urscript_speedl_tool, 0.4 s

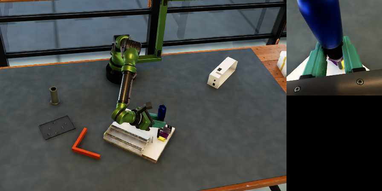R 153 1108 1038, 80 48 35, 40 0 -92, 30. Camera 1243, 5 68 73, 100 -7 0

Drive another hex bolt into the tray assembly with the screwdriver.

speedl(in_tool([-0.001, -0.004, 0.003, 0.00, 0.00, 0.00]), a=5)
rq_move(202)
